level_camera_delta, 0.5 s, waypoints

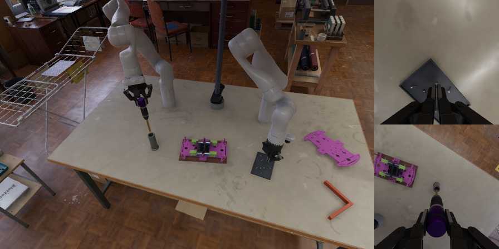R -266 607 804, 0 100 0, -98 0 -19, 32. L 349 905 656, 0 100 0, 40 0 -92, 2. Camera 1712, -6 69 72, 100 8 0

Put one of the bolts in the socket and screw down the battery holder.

R500499500500500500483 L502482500500502499498
